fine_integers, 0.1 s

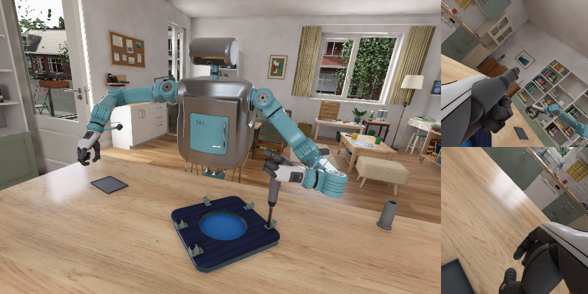R 476 -386 123, 0 0 -100, 100 8 0, 9, tips 17 30 107, 18 64 108, 6 43 74. L 436 297 249, -50 -87 5, -87 50 -5, 0, tips 64 -96 80, 22 -33 63, 5 -30 62. Base. Camera 1108 356 497, -91 -27 -30, -31 95 7
47650,-38577,12251,-21328,-23024,-45,924,1740,2962,10657,1751,6425,10804,605,4348,7430,43634,29725,24898,7596,-13905,8701,0,6426,-9563,7972,2202,-3348,6294,512,-3036,6228,0,0,0

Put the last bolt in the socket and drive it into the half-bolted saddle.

47700,-38541,12247,-21327,-23023,-34,936,1750,2909,10727,1715,6428,10793,604,4354,7405,43673,29715,24471,7566,-13705,8709,0,6437,-9547,7987,2150,-3566,6144,470,-3435,5767,-16,20,1
